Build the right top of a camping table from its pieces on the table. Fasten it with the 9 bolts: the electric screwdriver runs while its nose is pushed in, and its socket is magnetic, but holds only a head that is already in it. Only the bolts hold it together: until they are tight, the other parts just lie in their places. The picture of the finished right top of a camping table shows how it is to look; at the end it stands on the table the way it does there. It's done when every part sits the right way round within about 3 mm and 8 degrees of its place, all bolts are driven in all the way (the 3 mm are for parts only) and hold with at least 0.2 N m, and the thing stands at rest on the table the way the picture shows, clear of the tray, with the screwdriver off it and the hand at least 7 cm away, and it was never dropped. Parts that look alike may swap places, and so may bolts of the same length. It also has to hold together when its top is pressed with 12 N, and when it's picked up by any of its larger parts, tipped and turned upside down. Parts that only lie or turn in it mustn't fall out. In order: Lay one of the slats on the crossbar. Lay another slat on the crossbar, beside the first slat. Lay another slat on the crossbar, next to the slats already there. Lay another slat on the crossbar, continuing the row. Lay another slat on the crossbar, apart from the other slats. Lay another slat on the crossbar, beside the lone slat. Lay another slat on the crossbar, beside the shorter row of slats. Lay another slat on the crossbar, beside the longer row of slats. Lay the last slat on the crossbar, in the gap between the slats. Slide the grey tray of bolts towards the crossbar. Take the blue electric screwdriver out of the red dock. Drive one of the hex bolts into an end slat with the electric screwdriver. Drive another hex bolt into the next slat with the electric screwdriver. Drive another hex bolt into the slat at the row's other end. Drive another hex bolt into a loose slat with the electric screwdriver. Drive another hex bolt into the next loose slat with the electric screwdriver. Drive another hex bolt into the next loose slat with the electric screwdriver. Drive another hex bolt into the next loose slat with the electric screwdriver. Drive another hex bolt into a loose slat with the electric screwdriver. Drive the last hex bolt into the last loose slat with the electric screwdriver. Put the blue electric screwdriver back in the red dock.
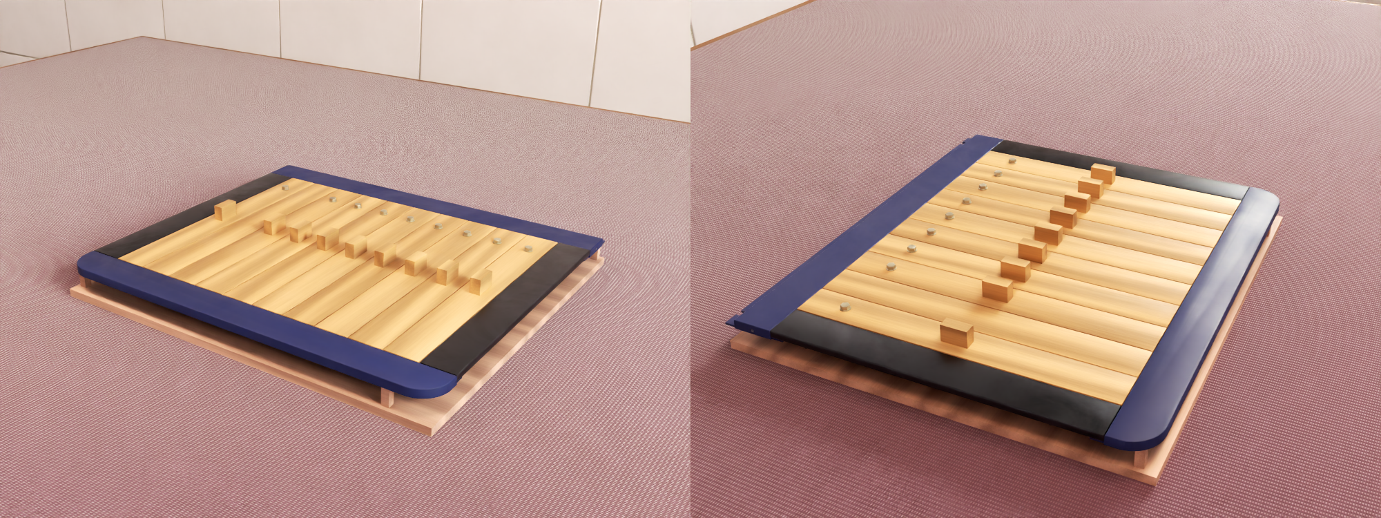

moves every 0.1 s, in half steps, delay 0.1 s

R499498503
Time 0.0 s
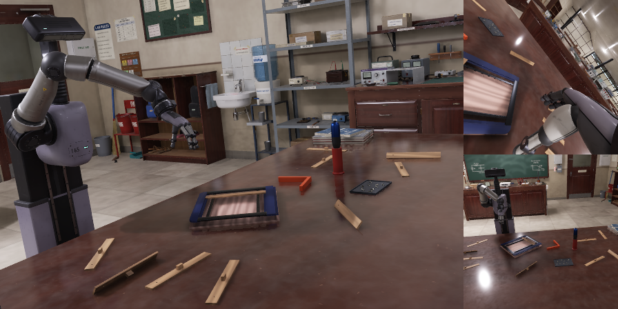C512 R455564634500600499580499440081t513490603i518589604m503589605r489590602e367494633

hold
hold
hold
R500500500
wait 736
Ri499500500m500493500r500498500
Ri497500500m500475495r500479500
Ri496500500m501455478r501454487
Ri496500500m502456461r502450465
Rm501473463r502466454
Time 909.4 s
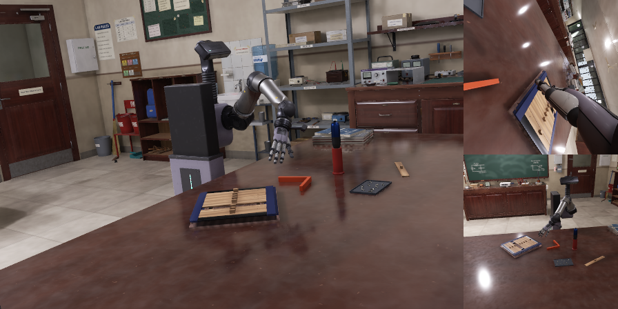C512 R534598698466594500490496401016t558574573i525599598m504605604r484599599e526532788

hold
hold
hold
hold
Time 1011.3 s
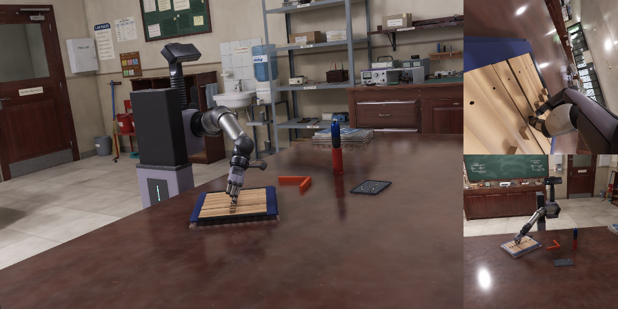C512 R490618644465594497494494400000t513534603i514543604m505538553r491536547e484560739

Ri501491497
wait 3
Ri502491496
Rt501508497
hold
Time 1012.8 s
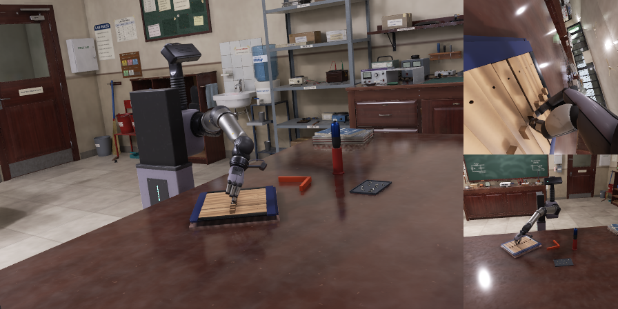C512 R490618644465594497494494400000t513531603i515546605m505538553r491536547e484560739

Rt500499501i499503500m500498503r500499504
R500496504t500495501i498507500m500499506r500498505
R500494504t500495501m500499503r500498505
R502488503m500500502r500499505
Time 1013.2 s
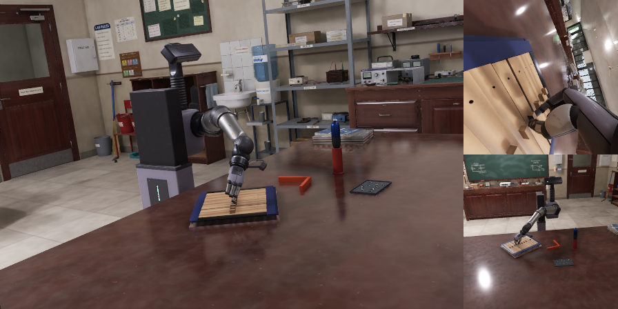C512 R490618644465594497494494400003t512528604i513551605m505537557r491534551e484560739

R505480504t500498500m500500502
R508468505
R508456505t500499500
R505452504m500500502
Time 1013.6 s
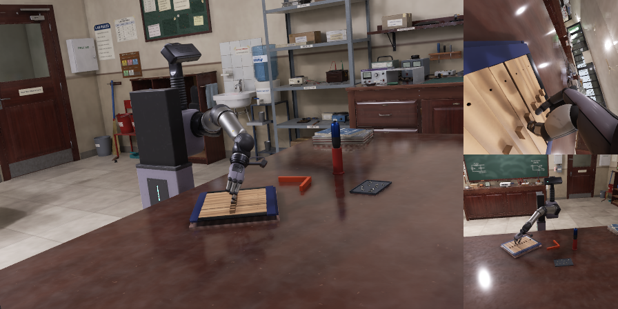C512 R491615644465594497493494400007t512525604i513554605m506537559r491534555e485558739

R501458502
R499470503m500500502
Rm500500502
hold
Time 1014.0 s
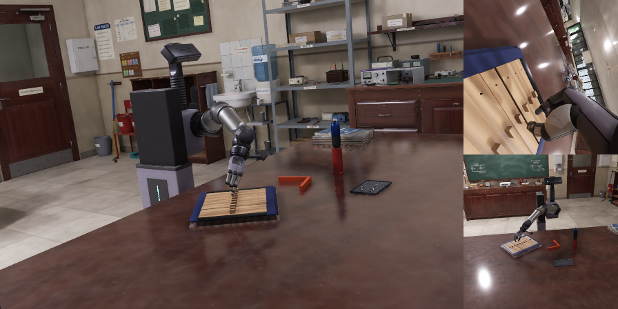C512 R491609644465594497494494400008t512525604i513554605m506536561r491534555e485556740

hold
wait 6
Rt500496501i499505501
Rt500485502i499517502
Rt500474501i499527501
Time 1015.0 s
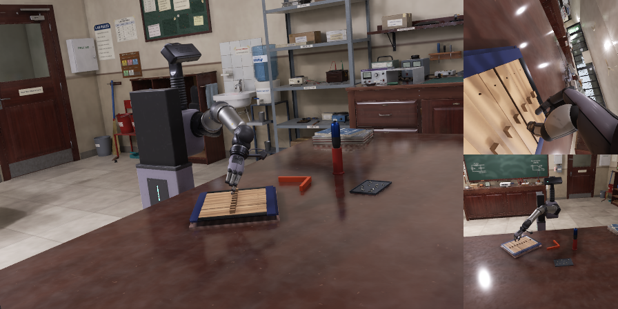C512 R491609644465594497494494400009t512524604i513555605m506536562r491534555e485556740

Rt500470498i500529498
Rt500477497i501520497
hold
hold
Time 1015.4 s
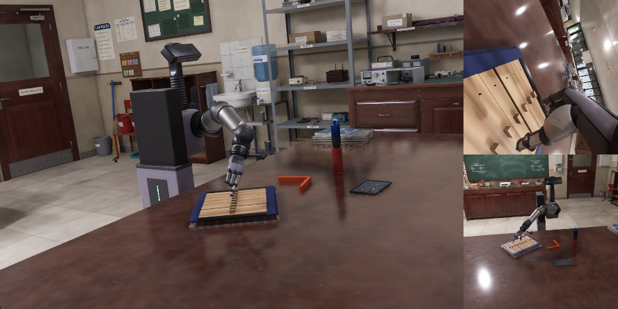C512 R491609644465594497494494400054t512495605i512586605m506536562r491534555e485556740

hold
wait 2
Rt500504501i500493501
Rt501509500i500485494
Rt500512495i500483489
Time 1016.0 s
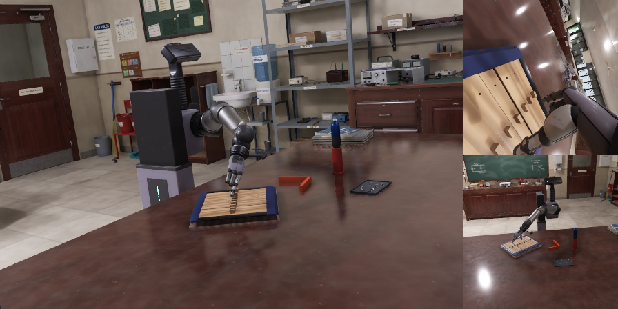C512 R491609644465594497494494400057t512492604i513585604m506536562r491534555e485556740

Rt500513489i500487487
Rt500512487i501491492
Rt501511490i501490497
Rt501511495i501489499
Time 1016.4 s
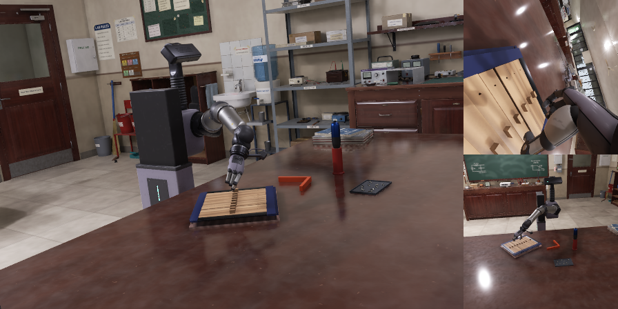C512 R491609644465594497494494400031t513508593i513566592m506536562r491534555e485556740

Rt501510498i501489500
Rt501511500i501495500
Ri501496500
Ri500498500
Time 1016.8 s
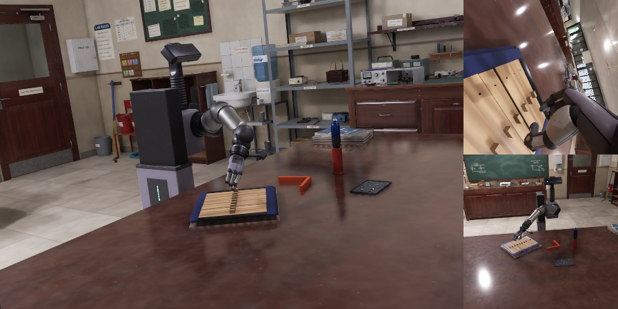C512 R491609644465594497494494400012t514522591i515556591m506536562r491534555e485556740

Rt500500499i500497499
Rt500504497i502490496m500500498r500500499
Rt501513493i503483491m500500497r500500497
Rt502517492i504484490
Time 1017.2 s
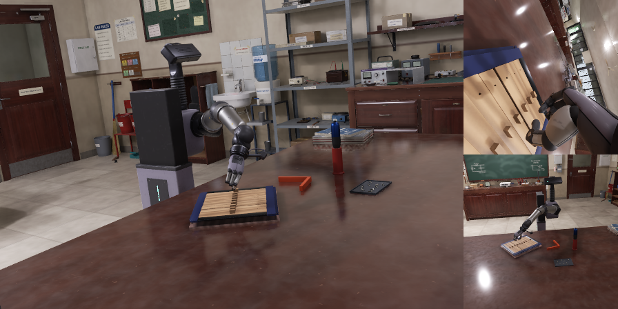C512 R491609644465594497494494400005t514525589i516549589m506536561r491534555e485556740

Rt500498502i498508504m500500502r500500501
Rr500500503
Rm500500502
Rt500496502
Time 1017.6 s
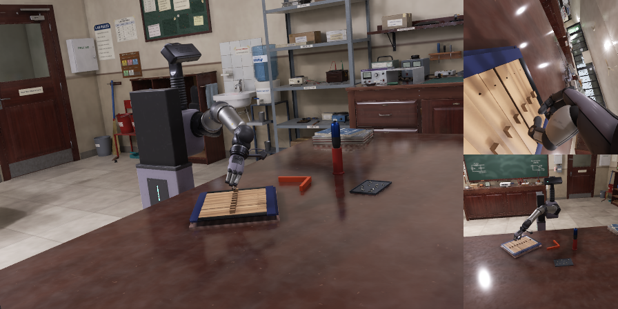C512 R491609644465594497494494400004t515528589i515551591m506536562r491534555e485556740

hold
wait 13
R499494503
R500486504
R500472504
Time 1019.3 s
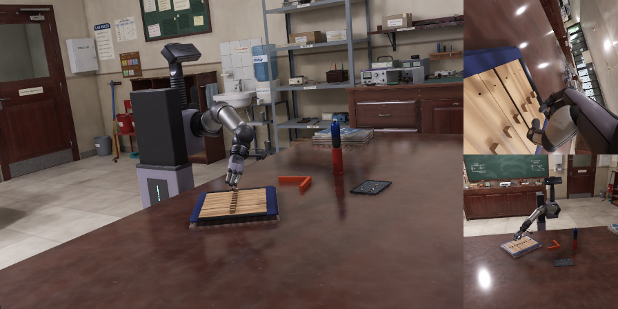C512 R491609644465594497494494400007t515525590i515553592m506536562r491534556e485556740

R500454504
R500444504
R500446504
R499456505
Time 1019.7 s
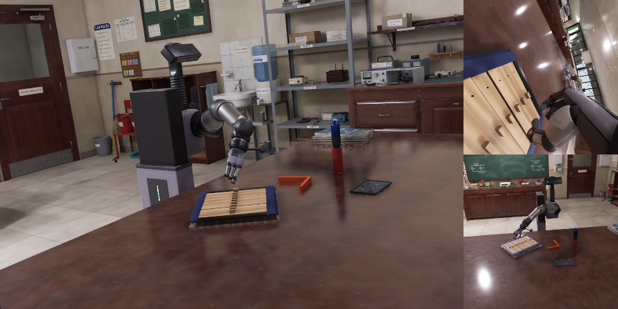C512 R491602644465594497494494400007t515525590i515553592m506536562r491534556e485554741

hold
hold
hold
hold
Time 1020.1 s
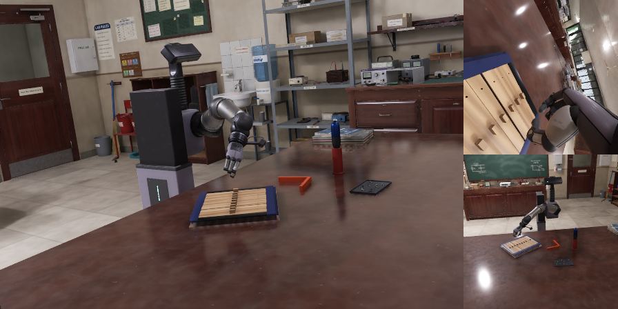C512 R491598645465594497494494400007t515525590i515553592m506536562r491534556e485552741

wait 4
B497499500
B486497500
B470495501
B457493501
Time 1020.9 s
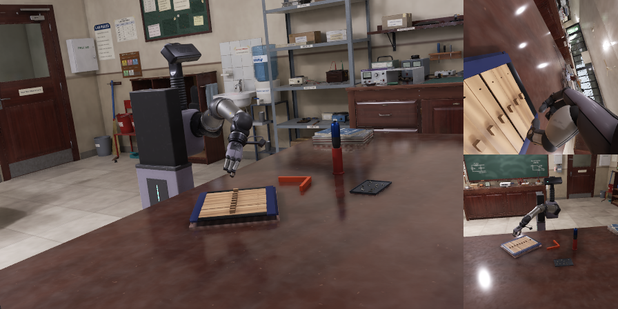C512 R490597643465593496494494400007t515525590i515553592m506536562r491534556e484552739

B450491501
R497498499 B449490501
B454491501
B466494501
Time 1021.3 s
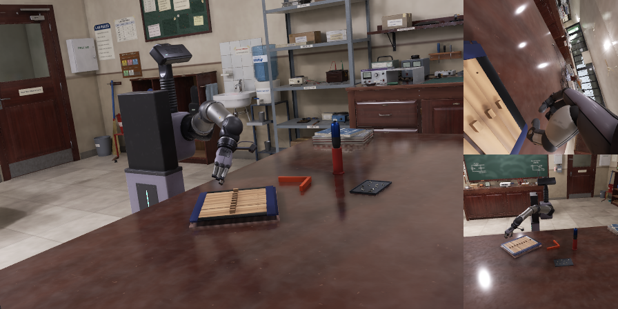C512 R481598624465594497494494400007t515525590i515553592m506536562r491534556e474552721

B482497501
hold
hold
hold
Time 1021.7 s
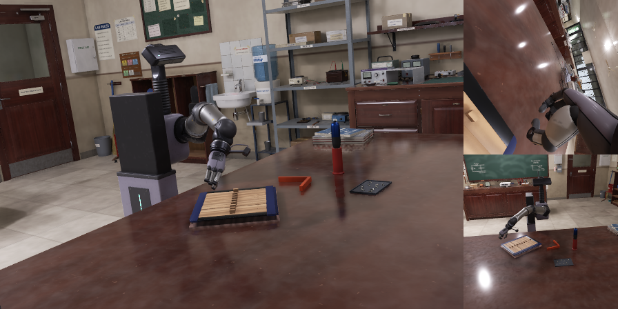C512 R477598616465594496494494400007t515525590i515553592m506536562r491534556e470551713

hold
hold
hold
hold
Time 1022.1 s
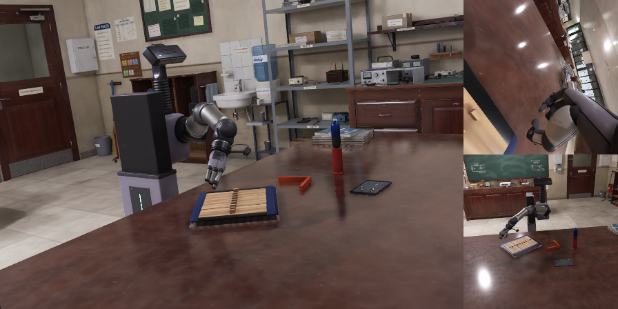C512 R477598616465594497494494400007t515525590i515553592m506536562r491534556e470552713

hold
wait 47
R509498504499498498500
R526500506499494498500
R558502508498488497500
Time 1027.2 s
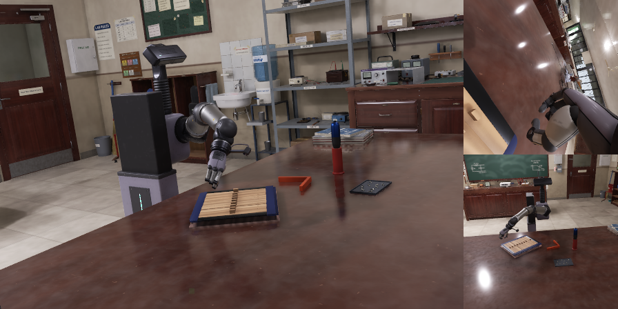C512 R477598616465594496494494400007t515525590i515553592m506536562r491534556e470552713

R589506511496480493500
R616508513495476491500
R631508514494472490500
R639510517494470490500
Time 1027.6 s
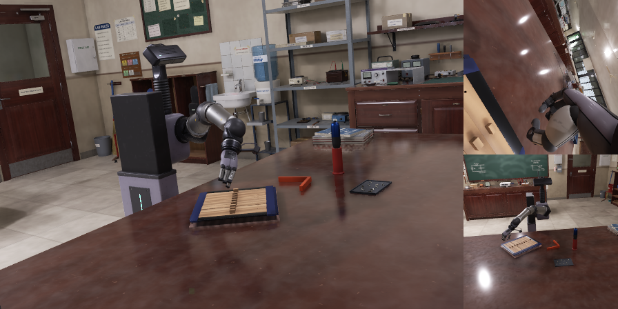C512 R489599617468594492503492400007t515525590i515553592m506536562r491534556e474552714

R643512519494468490500
R642512526493468488500
R642512533495468487500
R640512539495468487500
